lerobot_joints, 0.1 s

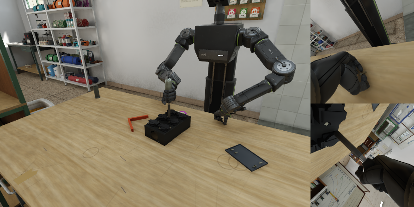R joints 39 19 -51 89 -10 -33 -42, 674 -42 217, 96 -26 -10, 24 96 -16, 0, tips 30 53 86, 16 30 59, 4 26 63, -7 23 60, -17 23 59. L joints 55 45 -91 88 104 -70 -101, 365 177 -3, -6 4 -100, 71 71 -1, 4, tips 15 -27 90, 15 -51 92, 5 -37 62, -9 -34 56, -18 -33 50. Torso joints 750. Base. Camera 1338 426 577, -72 -55 -42, -59 81 -5
{"right_j1.pos": 39.3, "right_j2.pos": 19.5, "right_j3.pos": -51.2, "right_j4.pos": 89.2, "right_j5.pos": -10.4, "right_j6.pos": -32.8, "right_j7.pos": -42.1, "right_grip.pos": 0, "right_thumb_x.pos": 29.7, "right_thumb_y.pos": 53.2, "right_thumb_z.pos": 86.0, "right_index_x.pos": 16.5, "right_index_y.pos": 29.9, "right_index_z.pos": 59.3, "right_middle_x.pos": 4.3, "right_middle_y.pos": 26.3, "right_middle_z.pos": 62.7, "right_ring_x.pos": -7.3, "right_ring_y.pos": 22.6, "right_ring_z.pos": 59.6, "right_little_x.pos": -17.2, "right_little_y.pos": 23.0, "right_little_z.pos": 58.5, "left_j1.pos": 54.8, "left_j2.pos": 45.0, "left_j3.pos": -91.4, "left_j4.pos": 88.0, "left_j5.pos": 104.5, "left_j6.pos": -70.1, "left_j7.pos": -100.7, "left_grip.pos": 5, "left_thumb_x.pos": 14.7, "left_thumb_y.pos": -27.2, "left_thumb_z.pos": 90.1, "left_index_x.pos": 15.2, "left_index_y.pos": -51.4, "left_index_z.pos": 91.6, "left_middle_x.pos": 4.9, "left_middle_y.pos": -36.5, "left_middle_z.pos": 62.0, "left_ring_x.pos": -8.6, "left_ring_y.pos": -34.1, "left_ring_z.pos": 55.7, "left_little_x.pos": -18.2, "left_little_y.pos": -32.6, "left_little_z.pos": 49.9, "t1.pos": 750.2, "forward.pos": 0.0, "left.pos": 0.0, "turn_left.pos": 0.0}

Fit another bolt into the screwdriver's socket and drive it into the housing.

{"right_j1.pos": 39.4, "right_j2.pos": 19.6, "right_j3.pos": -51.3, "right_j4.pos": 89.4, "right_j5.pos": -9.9, "right_j6.pos": -33.1, "right_j7.pos": -42.2, "right_grip.pos": 0, "right_thumb_x.pos": 28.8, "right_thumb_y.pos": 55.2, "right_thumb_z.pos": 85.3, "right_index_x.pos": 17.5, "right_index_y.pos": 36.9, "right_index_z.pos": 46.3, "right_middle_x.pos": 5.3, "right_middle_y.pos": 38.3, "right_middle_z.pos": 45.7, "right_ring_x.pos": -9.0, "right_ring_y.pos": 37.3, "right_ring_z.pos": 44.4, "right_little_x.pos": -17.7, "right_little_y.pos": 34.9, "right_little_z.pos": 36.4, "left_j1.pos": 54.8, "left_j2.pos": 45.1, "left_j3.pos": -91.4, "left_j4.pos": 88.2, "left_j5.pos": 104.4, "left_j6.pos": -70.0, "left_j7.pos": -100.6, "left_grip.pos": 5, "left_thumb_x.pos": 14.7, "left_thumb_y.pos": -27.3, "left_thumb_z.pos": 90.3, "left_index_x.pos": 15.2, "left_index_y.pos": -50.9, "left_index_z.pos": 91.8, "left_middle_x.pos": 4.8, "left_middle_y.pos": -36.6, "left_middle_z.pos": 61.7, "left_ring_x.pos": -8.6, "left_ring_y.pos": -33.9, "left_ring_z.pos": 54.9, "left_little_x.pos": -17.9, "left_little_y.pos": -32.6, "left_little_z.pos": 49.3, "t1.pos": 750.2, "forward.pos": 0.0, "left.pos": 0.1, "turn_left.pos": 0.0}
